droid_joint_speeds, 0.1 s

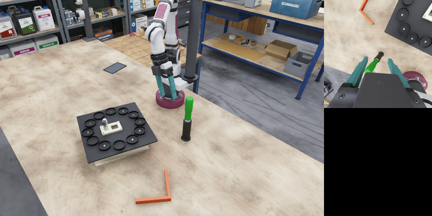R joints -33 0 114 -2 70 4, 244 231 271, -4 29 -96, 2 -96 -29, 60. Camera 798 796 810, -54 -58 -61, -74 67 1

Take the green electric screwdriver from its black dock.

[-0.74, -0.37, 0.15, -0.58, -0.09, 0.49, 0.25]
